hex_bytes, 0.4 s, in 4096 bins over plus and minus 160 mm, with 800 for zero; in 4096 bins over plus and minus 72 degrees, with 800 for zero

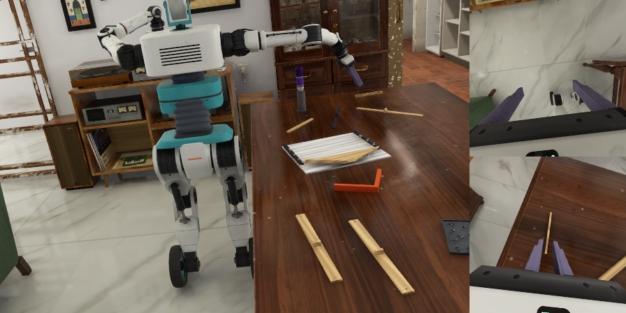R 558 590 2266, 45 89 5, 12 0 -99, 24. L -435 390 2444, 0 100 0, 100 0 -1, 128. Base. Camera 663, -5 37 93, 99 13 0

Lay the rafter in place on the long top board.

7877FC8C6800800800D02800800800800800800000800800800
